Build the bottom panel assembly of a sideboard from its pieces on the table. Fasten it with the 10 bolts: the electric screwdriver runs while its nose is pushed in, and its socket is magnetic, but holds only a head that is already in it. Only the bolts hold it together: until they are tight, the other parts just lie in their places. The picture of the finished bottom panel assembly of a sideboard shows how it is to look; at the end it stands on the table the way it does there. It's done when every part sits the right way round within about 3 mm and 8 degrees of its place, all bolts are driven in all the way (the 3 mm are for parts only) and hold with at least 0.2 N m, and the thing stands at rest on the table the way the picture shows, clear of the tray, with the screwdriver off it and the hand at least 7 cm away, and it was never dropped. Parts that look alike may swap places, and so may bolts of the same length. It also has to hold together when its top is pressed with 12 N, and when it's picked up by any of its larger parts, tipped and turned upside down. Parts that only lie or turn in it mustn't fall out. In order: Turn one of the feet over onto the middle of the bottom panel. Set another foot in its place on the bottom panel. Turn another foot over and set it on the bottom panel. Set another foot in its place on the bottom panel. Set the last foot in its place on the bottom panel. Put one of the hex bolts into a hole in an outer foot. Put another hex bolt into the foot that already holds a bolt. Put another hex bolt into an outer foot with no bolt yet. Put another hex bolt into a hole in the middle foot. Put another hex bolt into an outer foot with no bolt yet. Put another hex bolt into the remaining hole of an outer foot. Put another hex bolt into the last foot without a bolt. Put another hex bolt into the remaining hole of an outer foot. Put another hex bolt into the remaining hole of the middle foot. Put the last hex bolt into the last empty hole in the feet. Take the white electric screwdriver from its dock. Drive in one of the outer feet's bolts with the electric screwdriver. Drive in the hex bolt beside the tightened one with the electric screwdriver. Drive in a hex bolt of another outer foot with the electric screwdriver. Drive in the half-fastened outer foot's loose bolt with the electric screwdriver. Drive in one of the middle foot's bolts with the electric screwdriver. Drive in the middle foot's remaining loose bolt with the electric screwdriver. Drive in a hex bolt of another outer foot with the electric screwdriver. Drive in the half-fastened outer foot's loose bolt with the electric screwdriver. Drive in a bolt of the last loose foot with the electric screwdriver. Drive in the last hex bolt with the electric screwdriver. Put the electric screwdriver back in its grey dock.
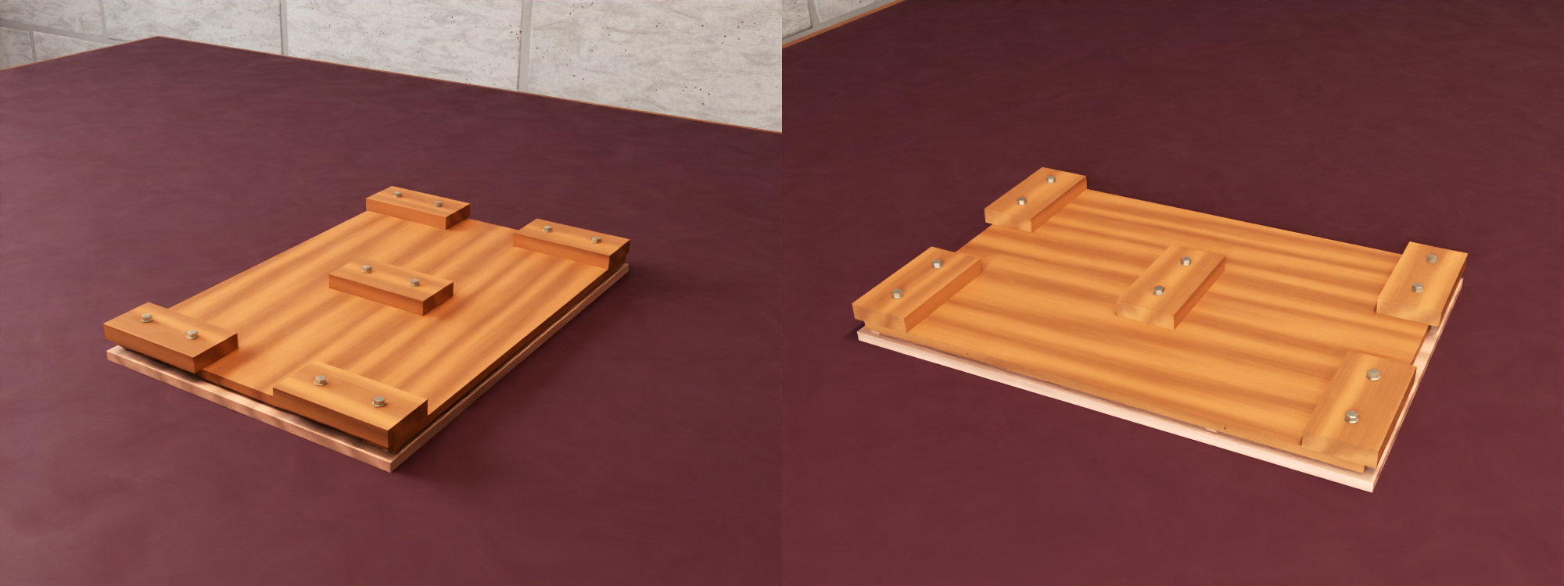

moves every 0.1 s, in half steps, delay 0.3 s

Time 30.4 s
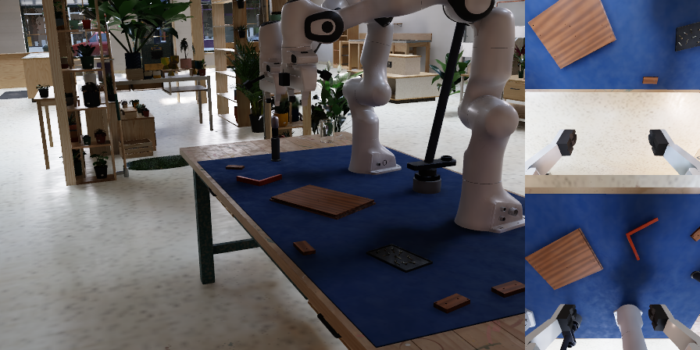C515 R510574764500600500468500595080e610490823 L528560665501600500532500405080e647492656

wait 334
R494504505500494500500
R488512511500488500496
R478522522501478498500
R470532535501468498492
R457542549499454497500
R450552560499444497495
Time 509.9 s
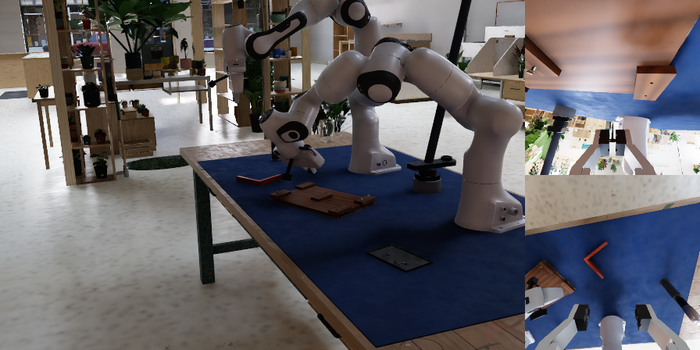C515 R474576804500600500484500599050e589493822 L544636747557578527446510584006e592537657

L494506519505514504500
L497502510
hold
hold
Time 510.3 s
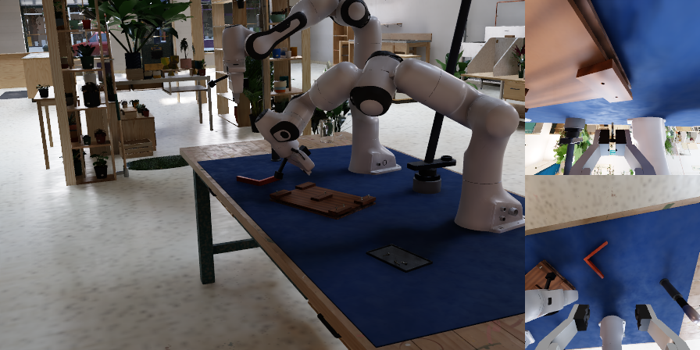C515 R474576804500600500484500599050e589493822 L541638756557580520465501594006e589547667

L501500498500500500500
hold
L500500500
hold
hold
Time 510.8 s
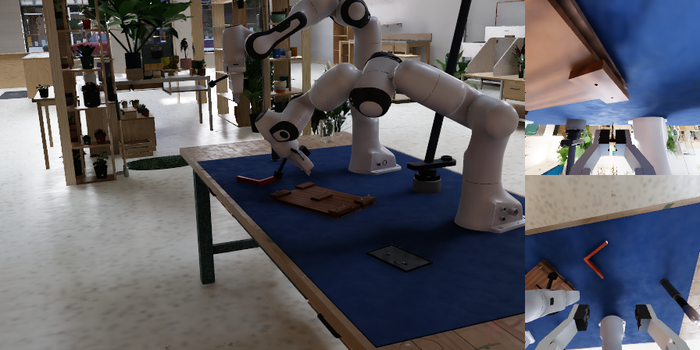C515 R474576804500600500484500599050e589493822 L541639757557580520467500594006e588548668

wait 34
L500506500500502500500
L500514500
L500526500
L498530499
L498528499
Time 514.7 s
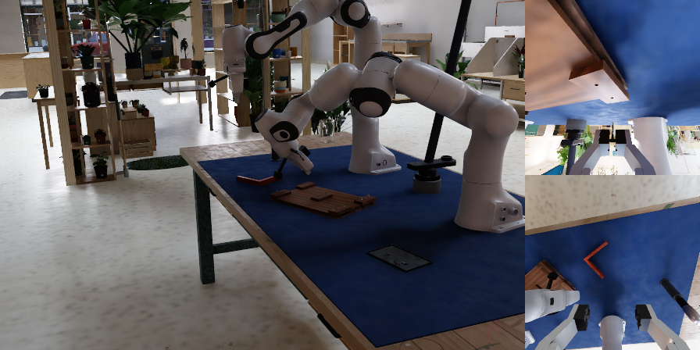C515 R474576804500600500484500599050e589493822 L541639757557580520467500595006e588549668

L500522500
L500516500501500503500
L500510500
L500506500
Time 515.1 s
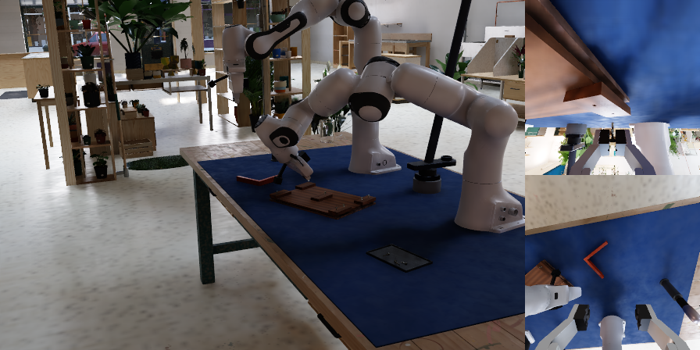C515 R474576804500600500484500599050e589493822 L541645757558580519468501595006e588552669

hold
hold
hold
hold
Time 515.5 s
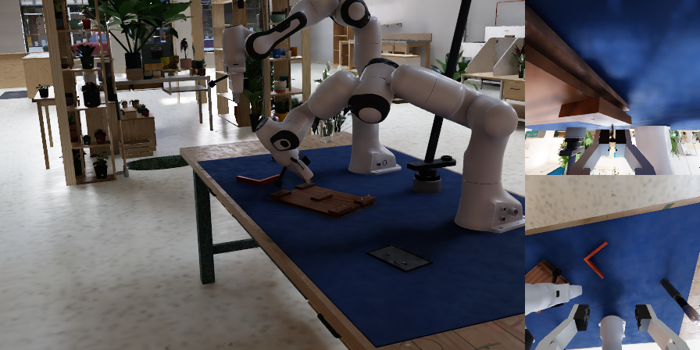C515 R474576804500600500484500599050e589493822 L541647757557580520468500595006e587553669

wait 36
L500500500500500500515
L500500500500500500506
hold
hold
hold
hold
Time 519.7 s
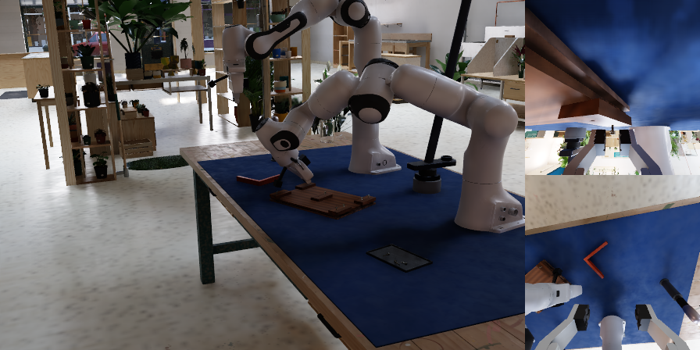C515 R474576804500600500484500599050e589493822 L541647757557580520468500595021e587553669

L500496500498498499500
L502490494498496499500
L505482485497490497496
L507476471493480496500
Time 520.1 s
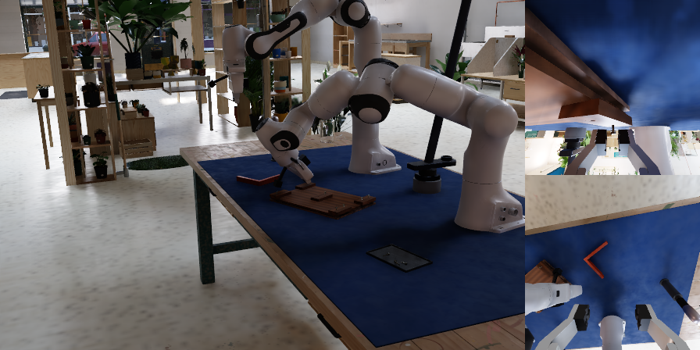C515 R474576804500600500484500599050e589493822 L541647757557580520468500595012e587553669

L512472456489470494494
L518468438484460491500
L520470424481450486500
L519472420481444486500
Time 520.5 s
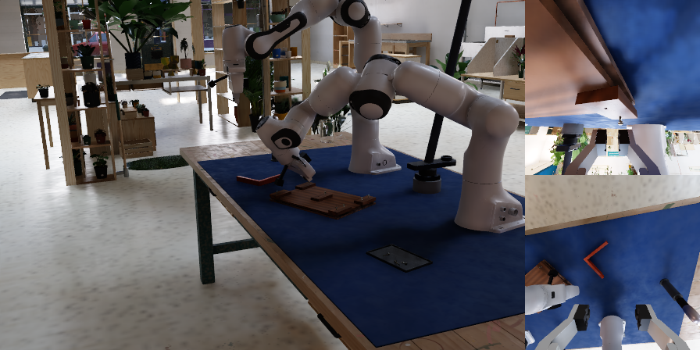C515 R474576804500600500484500599050e589493822 L542644754557580522460503592007e588549666

L518474418480444483505
L510476421480444483500
L500482427481442481500
L488486431481442479500
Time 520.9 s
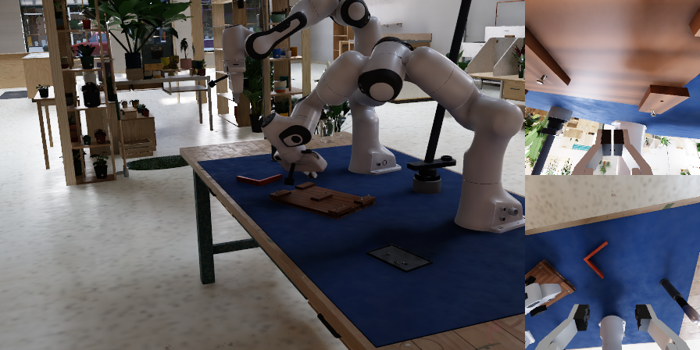C515 R474576804500600500484500599050e589493822 L546638739554579531432518571002e593534653

L479488435481444479504
L471492434483444480500
L467498433484444478500
L467502431484444476500
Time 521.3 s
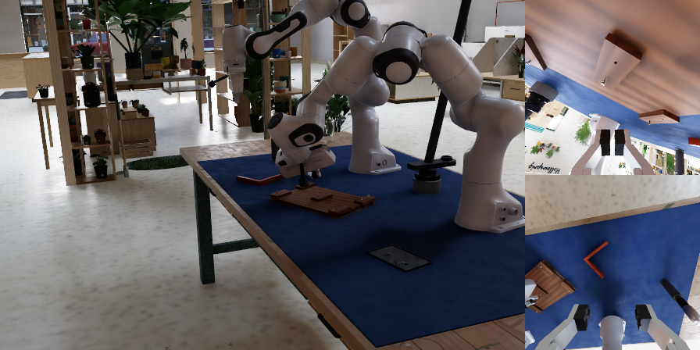C515 R474576804500600500484500599050e589493822 L546634724549577542413537533004e600524645

L469500427484444476503
L469500421484444476500
L470502415486444477500
L476502411489446475500
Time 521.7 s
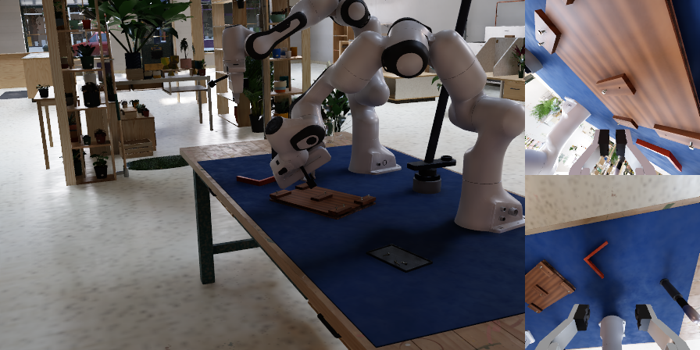C515 R474576804500600500484500599050e589493822 L540633710542575551415553491007e603521641

L484504405489446475500
L492502401489446475500
L499502399490446474505
L506502397492446472500
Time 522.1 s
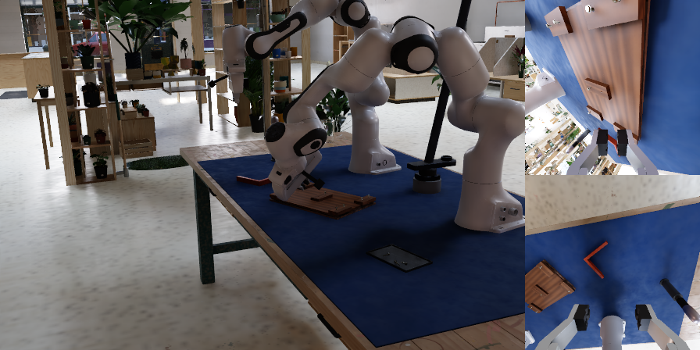C515 R474576804500600500484500599050e589493822 L534633692532574559438564454010e606518637

L514500397493448475500
L520500397493450475497
L523500396494452473500
L526502397496452473500
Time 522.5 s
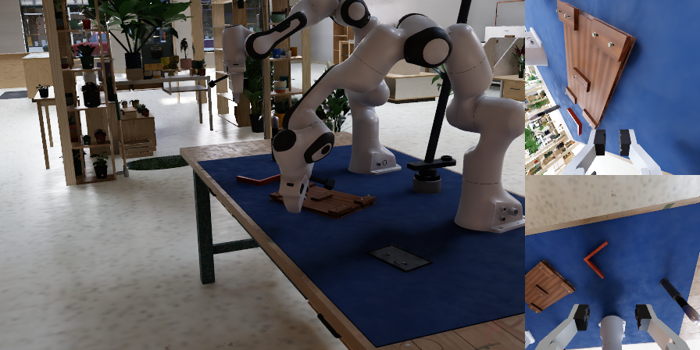C515 R474576804500600500484500599050e589493822 L534634671522573564475568431015e611515632

L528502398496452473500
L534500400498452474500
L537500403498452474500
L542502402500452475500
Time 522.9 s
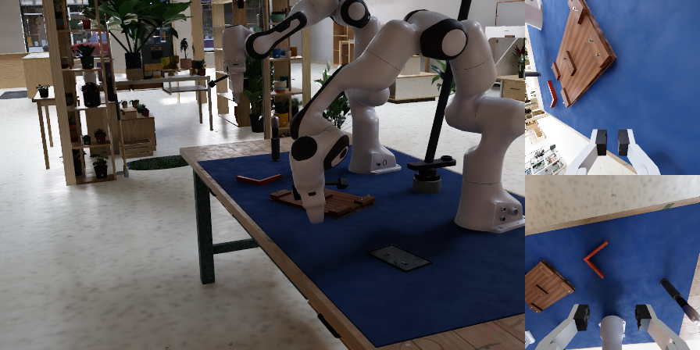C515 R474576804500600500484500599050e589493822 L539634649511573568515566427012e617512628

L545502403500454473500
L552504403503452471500
L554504408502452473500
L560508412502450473500
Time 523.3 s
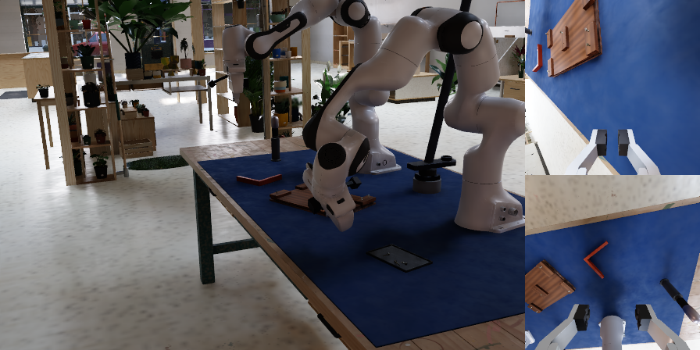C515 R474576804500600500484500599050e589493822 L546634628500572569552559438012e622510624

L562512417505450472500
L567516421507450471500
L570520426507450471500
L572522433507448471500
